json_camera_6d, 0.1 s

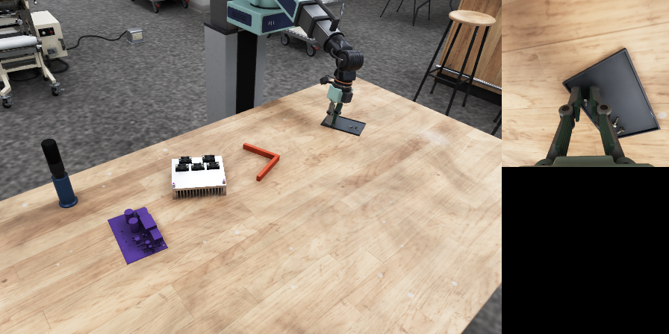R 300 -174 1401, -16 83 54, 83 -19 53, 13. Base. Camera 723, 4 -79 -61
{"arm": {"position": [0.300, -0.174, 1.401], "rotation": [-0.537, -0.528, 0.658, 0.829, -0.187, 0.527], "gripper": 0.013}, "base": [0.000, 0.000, 0.000]}

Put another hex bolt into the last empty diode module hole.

{"arm": {"position": [0.300, -0.174, 1.401], "rotation": [-0.537, -0.529, 0.657, 0.829, -0.187, 0.527], "gripper": 0.006}, "base": [0.000, 0.000, 0.000]}
